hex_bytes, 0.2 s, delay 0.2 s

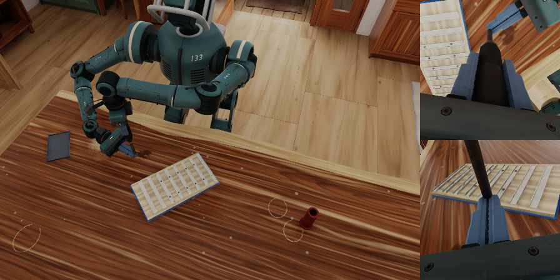R -316 989 685, 86 18 -47, -48 0 -88, 1. L -310 821 680, 0 100 -1, -19 1 98, 28. Base. Camera 1072, -1 80 61, 100 1 0

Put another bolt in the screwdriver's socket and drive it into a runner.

7FB80080A800800800DD2800800800800800800FFF800800800
